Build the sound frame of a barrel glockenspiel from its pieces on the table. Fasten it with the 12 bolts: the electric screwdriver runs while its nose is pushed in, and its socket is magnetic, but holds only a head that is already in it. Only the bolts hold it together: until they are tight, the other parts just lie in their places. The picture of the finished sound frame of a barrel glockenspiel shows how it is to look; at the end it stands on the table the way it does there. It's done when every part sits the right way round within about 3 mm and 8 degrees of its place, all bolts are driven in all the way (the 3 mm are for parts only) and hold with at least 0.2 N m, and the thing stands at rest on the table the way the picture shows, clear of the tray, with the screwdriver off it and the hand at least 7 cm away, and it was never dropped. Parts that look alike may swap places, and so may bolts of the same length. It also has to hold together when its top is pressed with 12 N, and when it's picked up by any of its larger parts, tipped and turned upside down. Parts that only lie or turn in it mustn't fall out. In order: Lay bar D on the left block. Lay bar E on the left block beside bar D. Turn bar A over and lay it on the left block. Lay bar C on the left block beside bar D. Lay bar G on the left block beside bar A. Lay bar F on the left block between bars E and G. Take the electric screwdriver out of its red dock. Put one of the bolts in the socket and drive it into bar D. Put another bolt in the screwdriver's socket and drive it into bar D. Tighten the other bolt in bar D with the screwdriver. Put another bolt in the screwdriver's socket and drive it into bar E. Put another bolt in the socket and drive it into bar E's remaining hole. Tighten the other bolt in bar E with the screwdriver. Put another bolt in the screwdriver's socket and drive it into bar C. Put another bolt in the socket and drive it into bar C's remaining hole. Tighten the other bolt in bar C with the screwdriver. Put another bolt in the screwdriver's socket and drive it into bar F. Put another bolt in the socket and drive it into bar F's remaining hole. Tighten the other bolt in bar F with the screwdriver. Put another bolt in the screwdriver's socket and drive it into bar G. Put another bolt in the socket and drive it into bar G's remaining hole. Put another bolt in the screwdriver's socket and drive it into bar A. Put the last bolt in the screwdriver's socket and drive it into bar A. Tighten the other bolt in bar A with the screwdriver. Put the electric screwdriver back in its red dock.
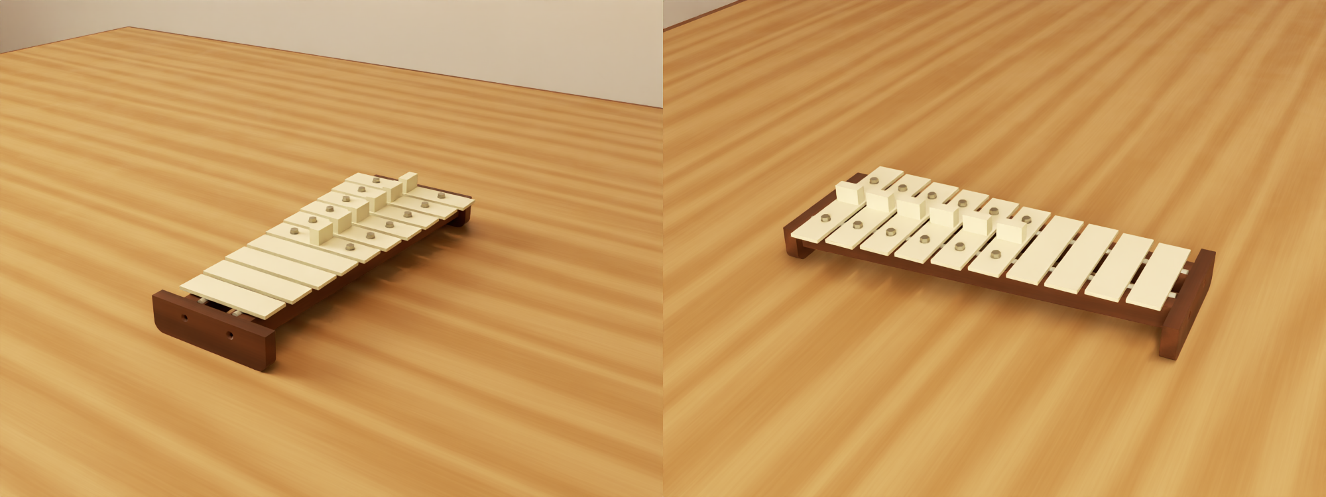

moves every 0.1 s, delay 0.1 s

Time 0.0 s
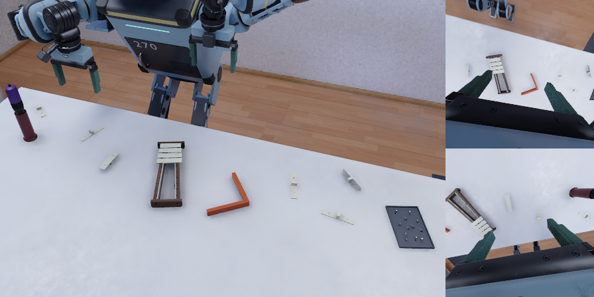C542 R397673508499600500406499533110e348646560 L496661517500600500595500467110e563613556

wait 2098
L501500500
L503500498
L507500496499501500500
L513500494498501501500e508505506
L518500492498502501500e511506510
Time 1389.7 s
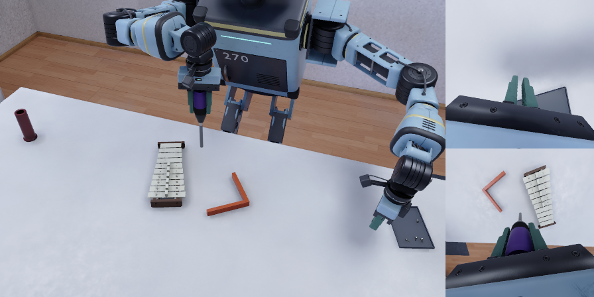C542 R487678486499600495400499506037e428638535 L613731424487599504555503583010e639661495

L548503488497503491500
L543505490498502492500
L529508493498501494500
L517514496498501496500
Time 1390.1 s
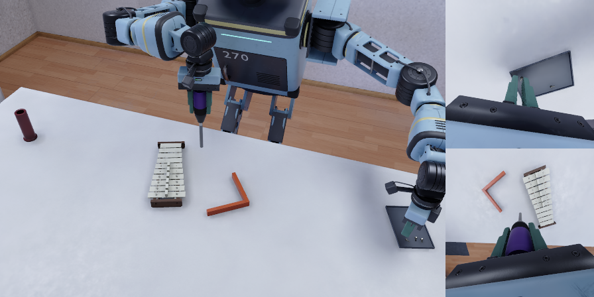C542 R487679486499600495400499506037e428638535 L631733420499600501558500582010e638662495

L506515498
L501512499
L499508500
hold
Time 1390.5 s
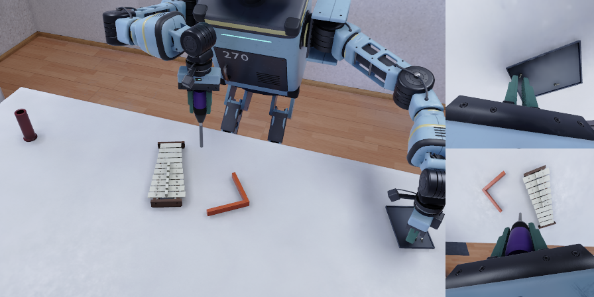C542 R487679486499600495400499507037e428638535 L633739420500600500558500581010e637664494

hold
hold
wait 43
L497502503
L494504505
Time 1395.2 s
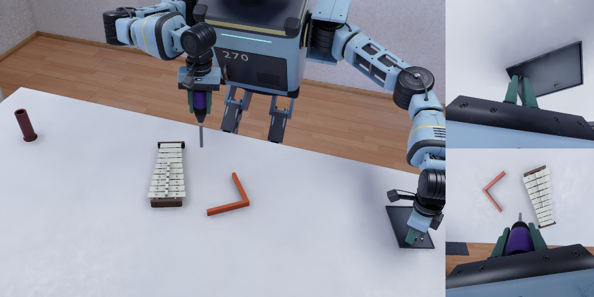C542 R487679486499600495400499506037e428638535 L632739420500600500558500581010e638664495

L496506503
L499508501
hold
hold
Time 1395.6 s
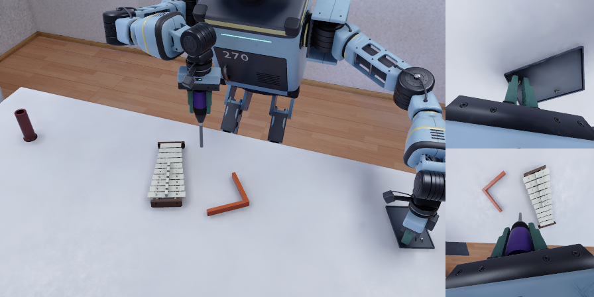C542 R487679486499600495400499506037e428638535 L631742421500600500558500581010e638665495

hold
L500500500500500500490
hold
hold
hold
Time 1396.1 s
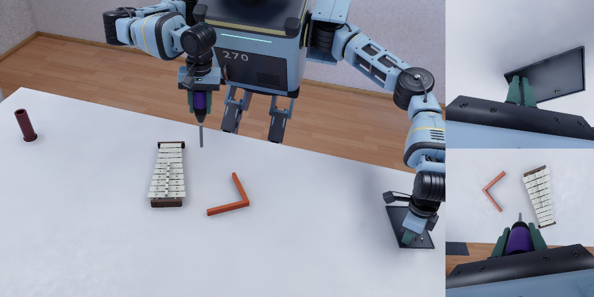C542 R487679486499600495400499506037e428638535 L631741421500600500558500581006e638665495

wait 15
L500499500
L500496500
L500493501
L499494507
L499497513
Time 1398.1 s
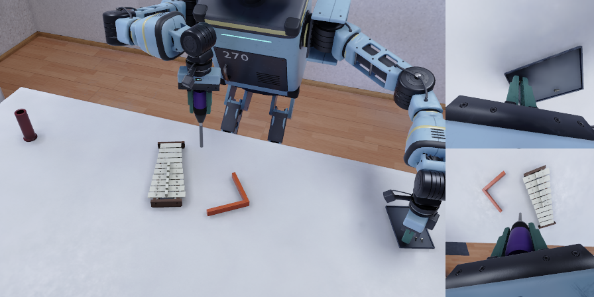C542 R487679486499600495400499506037e428638535 L631740421500600500558500581006e640664496

L500500513
L500503510
L500506505
L500506501
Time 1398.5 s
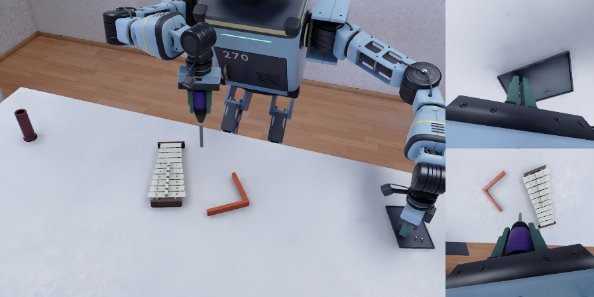C542 R487679486499600495400499506037e428638535 L631740426500600500558500581006e644664499

L500504500
L500501500500500500515
L500500500500500500508
hold
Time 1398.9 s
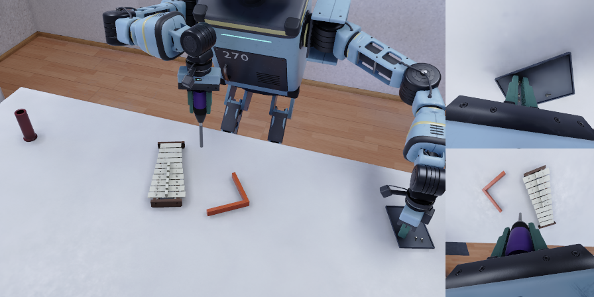C542 R487679486499600495400499507037e428638535 L631741426500600500558500581021e644664499

hold
hold
L500497500
L501494500
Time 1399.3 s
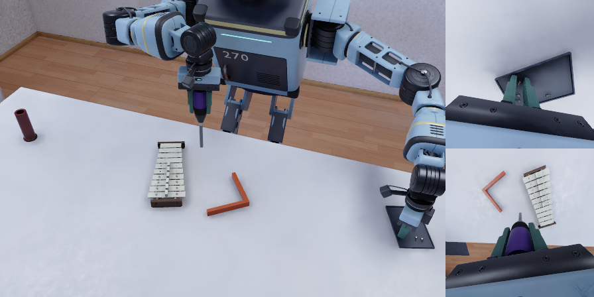C542 R487679486499600495400499506037e428638535 L630741426500600500558500581014e644664499

L504493498
L506494496
L505496496
L505499496
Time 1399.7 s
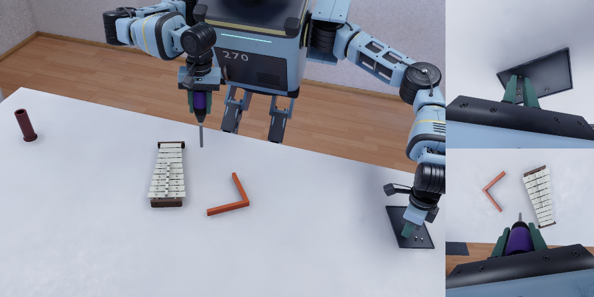C542 R487679486499600495400499506037e428638535 L633739425500600500558500581014e643664499

hold
hold
hold
hold
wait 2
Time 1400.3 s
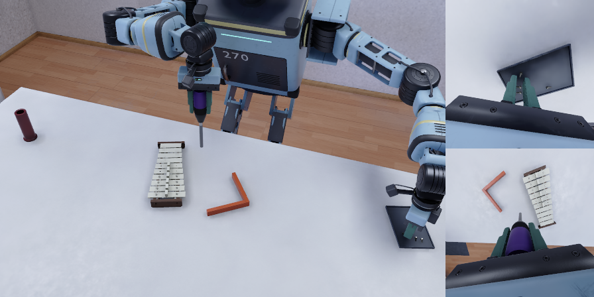C542 R487679486499600495400499506037e428638535 L633739424500600500558500581014e643664498

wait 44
L500500500500500500494
L500503500
L499506500500499500500
L499507500
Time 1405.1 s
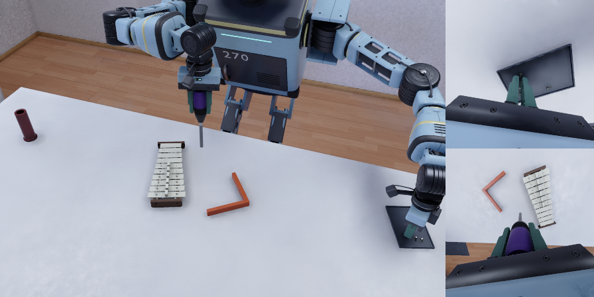C542 R487679486499600495400499506037e428638535 L633740424500600500558500582006e642664498

L500506500
hold
L500501500
L500500500500500500494
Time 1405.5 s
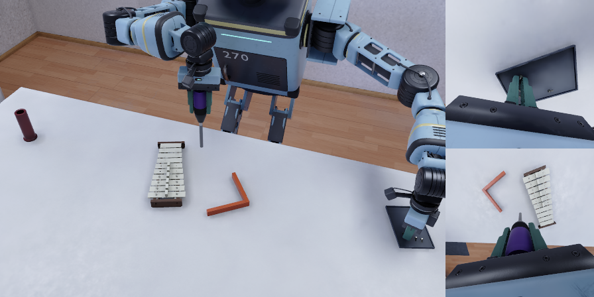C542 R487679486499600495400499506037e428638535 L633742424500600500558500582006e642665498

hold
hold
hold
hold
hold
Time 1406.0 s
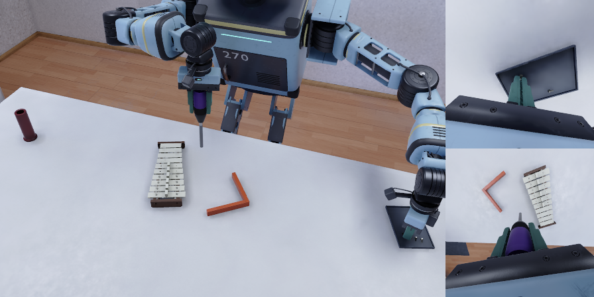C542 R487679486499600495400499506037e428638535 L633742424500600500558500582002e642665498

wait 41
L500498500
L500493500
L499486501
L495479503500500501500
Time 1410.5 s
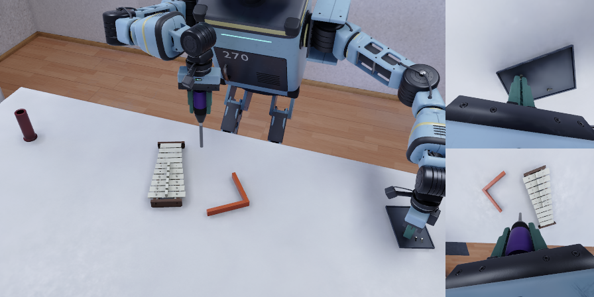C542 R487679486499600495400499506037e428638535 L633738424500600500558500582002e643664499

L486478507502499504500e506489504
L471484513503498508500
L459492518504498511500
L453496520505497513500
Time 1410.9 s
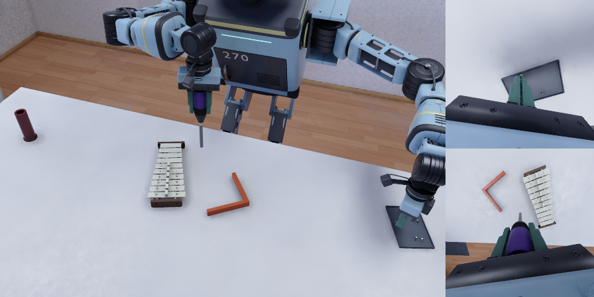C542 R487679486499600495400499507037e428638535 L621732430490599503556503583002e646661501

L451498521506497513500
L451498522506498513500e501500502
L451498522505498513500
L452497522506497513500
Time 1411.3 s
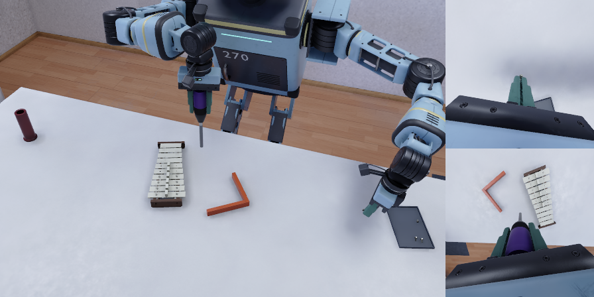C542 R487678486499600495400499506037e428637535 L600730438471595510551507586002e647662502

L452497522506497514500
L451496521506497514500
L450497522506498513500e497504497
L450497522506498513500
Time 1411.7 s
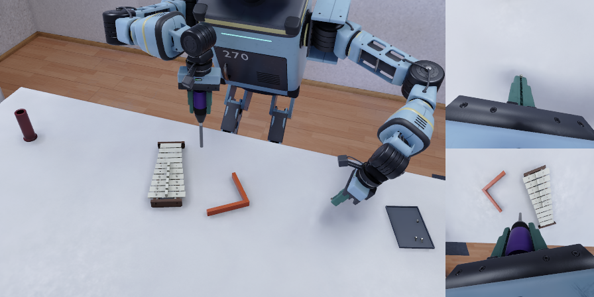C542 R487679486499600495400499506037e428638535 L578729448452586517546509588002e646664501

L452496521506498513500
L452496521506498513500
L453497521506498512500
L453497522506498513500e490508494
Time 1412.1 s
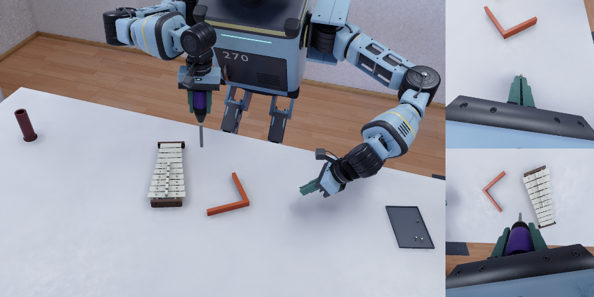C542 R487678486499600495400499507037e428638535 L556728457436574522542509590002e643668499

L453497521507498513500
L452496521507498512500
L453496521506498512500
L453495520506498513500
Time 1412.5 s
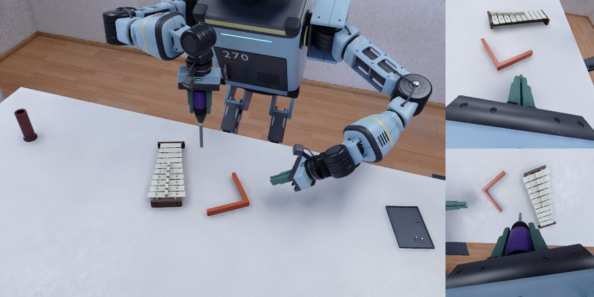C542 R487679486499600495400499506037e428638535 L535726466423558527537507592002e637674496

L453495522507498513500e482517493
L453495522507498512500
L454495521507499512500
L454495520507499512500
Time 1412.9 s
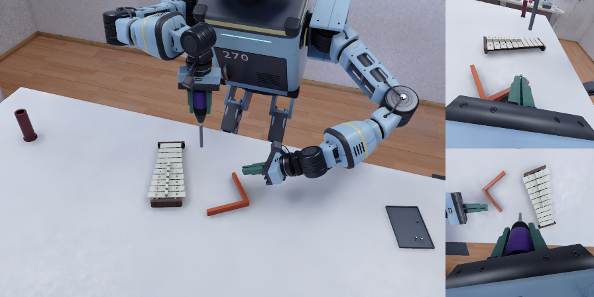C542 R487679486499600495400499507037e428638535 L514724475413539530534504594002e628682493

L456495520506499512500
L458495519506499511500e474532504
L461495518506499510500
L468496514505499509500e478529509
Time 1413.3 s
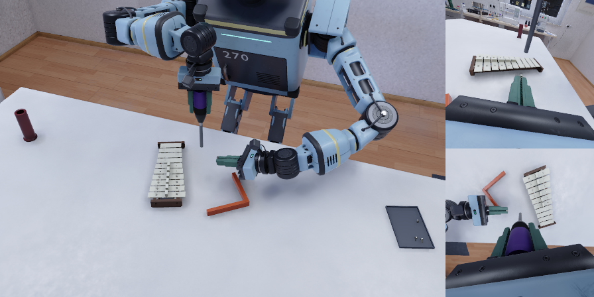C542 R487679486499600495400499507037e428638535 L495722483408521532533501594002e616695494

L477498510504499507500
L485499508502500504500
L491499505501500502500
L496500502
